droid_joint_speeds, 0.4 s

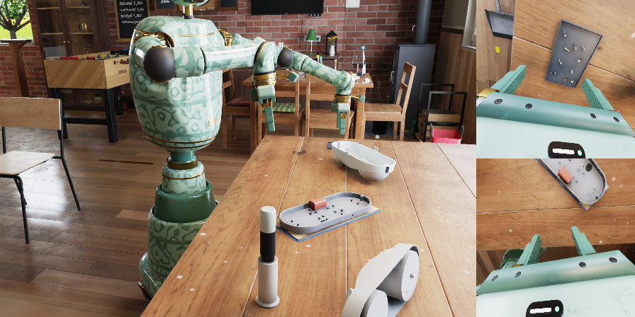R joints 94 53 -85 110 115 -106 68, 489 -250 247, 15 0 -99, 37 -93 6, 60. L joints 80 48 -93 56 113 -84 51, 558 440 76, 0 -1 -100, 32 -95 1, 110. Torso joints 332. Base. Camera 909 -1346 542, -41 85 -32, 90 43 -2

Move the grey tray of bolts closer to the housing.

[0.00, 0.00, 0.00, 0.00, 0.00, 0.00, 0.00, 0.45, 0.00, 0.00, 0.00, 0.00, 0.00, 0.00, 0.00, 0.00, 0.000, 0.007, 0.041, -0.138]
